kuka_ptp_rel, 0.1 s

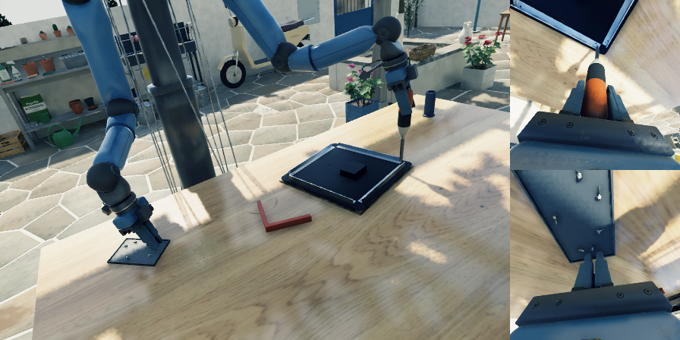R joints 21 -4 88 17 -78 -71, 430 -279 793, 20 23 -95, -74 67 0, 8. L joints 29 27 80 -1 -89 0, 585 502 976, 26 16 -95, -49 87 1, 39. Torso joints 776. Base. Camera 1183 -272 1342, -80 35 -49, 47 87 -16

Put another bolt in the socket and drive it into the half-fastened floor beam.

R: PTP_REL {A1 -0.14, A2 0.10, A3 -0.91, A4 0.04, A5 0.81, A6 -0.10}
R: GRIP(9.1)
L: PTP_REL {A1 0.01, A2 0.09, A3 -0.66, A4 0.01, A5 0.56, A6 0.00}
L: GRIP(29.4)
